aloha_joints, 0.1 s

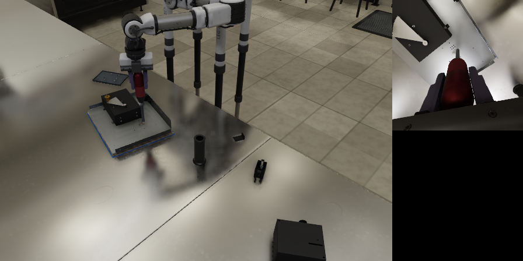R joints -75 96 88 113 84 89 101, 674 135 197, 1 -1 -100, -64 77 -1, 36. Torso joints 659. Base. Camera 1429 884 856, -64 -42 -64, -55 83 0
[-1.302, 1.673, 1.531, 1.981, 1.463, 1.555, 1.763, 0.32, 0.659, 0.000, 0.000, 0.000]

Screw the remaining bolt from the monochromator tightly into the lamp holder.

[-1.311, 1.671, 1.527, 1.984, 1.461, 1.553, 1.768, 0.00, 0.660, 0.000, 0.000, 0.000]
